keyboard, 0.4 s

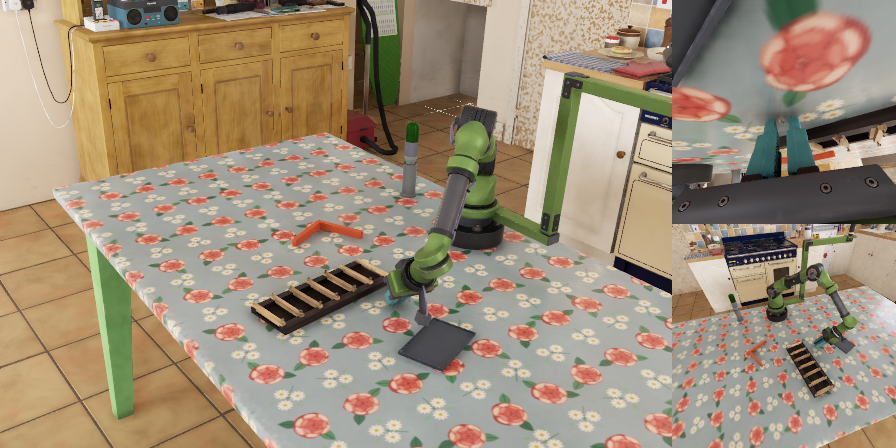R 141 794 1295, -24 75 61, -93 0 -37, 13. Camera 814, 1 43 90, 100 -2 0

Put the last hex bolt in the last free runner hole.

> d1 f2 s1 i6 q1 j3 x13
